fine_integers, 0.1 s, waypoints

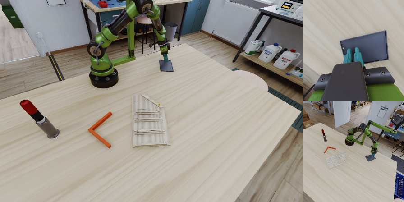R 50 467 29, 19 27 -94, 81 -59 0, 12. Camera 703 -203 584, -50 44 -74, 59 80 8
4986,46688,2940,-26369,-13340,-4431,1179

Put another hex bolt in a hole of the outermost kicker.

3897,45542,3592,-27410,-13864,-1874,2179
